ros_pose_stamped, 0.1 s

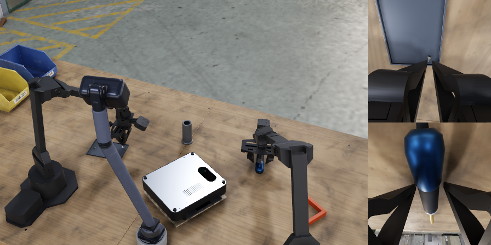R 507 -208 15, 30 8 -95, -26 97 0, 46. L 363 322 33, 0 0 -100, 99 14 0, 9. Camera -810 -521 1282, 70 34 -63, 42 -91 -2
right_pose: {position: {x: 0.5072, y: -0.2083, z: 0.0150}, orientation: {x: -0.129, y: 0.979, z: 0.019, w: 0.155}}
right_gripper: {position: 0.0462}
left_pose: {position: {x: 0.3635, y: 0.3220, z: 0.0329}, orientation: {x: 0.656, y: 0.754, z: 0.000, w: 0.000}}
left_gripper: {position: 0.0087}

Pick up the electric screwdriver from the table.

right_pose: {position: {x: 0.5072, y: -0.2083, z: 0.0151}, orientation: {x: -0.129, y: 0.979, z: 0.019, w: 0.155}}
right_gripper: {position: 0.0390}
left_gripper: {position: 0.0086}
